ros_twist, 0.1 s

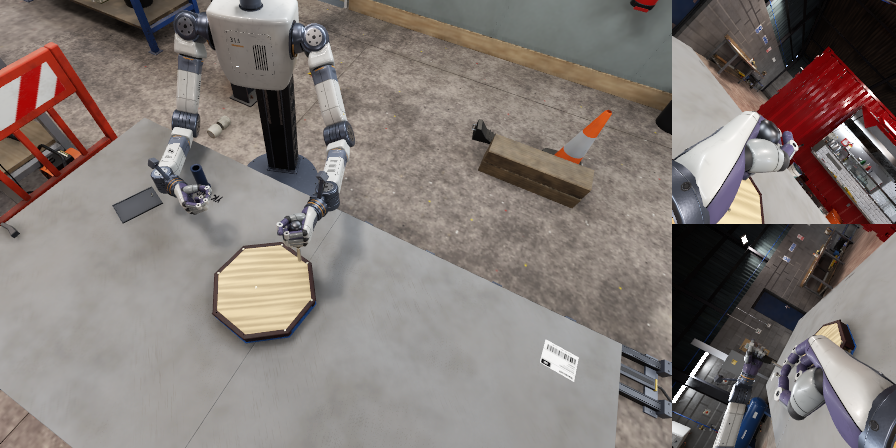R 661 -5 187, -14 97 19, 99 14 0, 0, tips 18 39 106, 20 51 108, 6 45 62, -10 42 56, -22 42 51. L 815 232 270, 48 -88 6, -87 -48 -14, 0, tips 36 -63 103, 20 -36 71, 5 -34 71, -9 -30 66, -21 -28 66. Base. Camera 1255 417 1048, -54 -3 -84, -13 99 5

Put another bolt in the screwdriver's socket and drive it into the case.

right_twist: {linear: {x: 0.000, y: 0.000, z: 0.000}, angular: {x: 0.00, y: 0.00, z: 0.00}}
right_gripper: {position: 0.000}
right_thumb: {thumb_x: 0.000, thumb_y: 0.000, thumb_z: 0.000}
right_index: {index_x: 0.000, index_y: 0.000, index_z: 0.000}
right_middle: {middle_x: 0.000, middle_y: 0.000, middle_z: 0.000}
right_ring: {ring_x: 0.000, ring_y: 0.000, ring_z: 0.000}
right_little: {little_x: 0.000, little_y: 0.000, little_z: 0.000}
left_twist: {linear: {x: 0.000, y: 0.000, z: 0.000}, angular: {x: 0.00, y: 0.00, z: 0.00}}
left_gripper: {position: 0.000}
left_thumb: {thumb_x: 0.000, thumb_y: 0.000, thumb_z: 0.000}
left_index: {index_x: 0.000, index_y: 0.000, index_z: 0.000}
left_middle: {middle_x: 0.000, middle_y: 0.000, middle_z: 0.000}
left_ring: {ring_x: 0.000, ring_y: 0.000, ring_z: 0.000}
left_little: {little_x: 0.000, little_y: 0.000, little_z: 0.000}
cmd_vel: {linear: {x: 0.046, y: 0.123}, angular: {z: -0.35}}
